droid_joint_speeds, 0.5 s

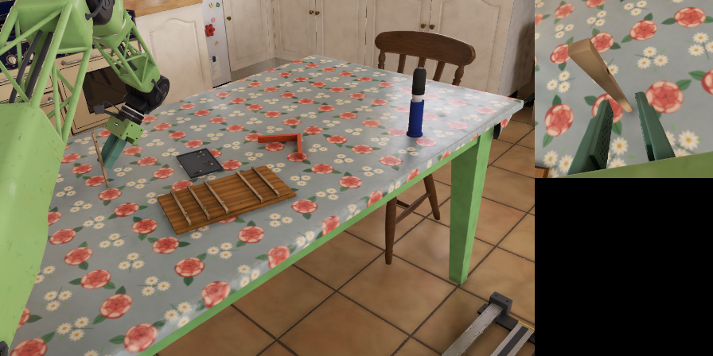R joints -5 60 76 34 78 -146, 915 203 67, -49 50 -71, 72 70 0, 30. Torso joints 609. Base. Camera -150 -360 633, 86 10 -50, 8 -99 -7

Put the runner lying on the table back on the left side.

[0.05, -0.10, 0.26, 0.34, -0.35, 0.19, 0.71, 0.000, 0.000, 0.000, 0.000]
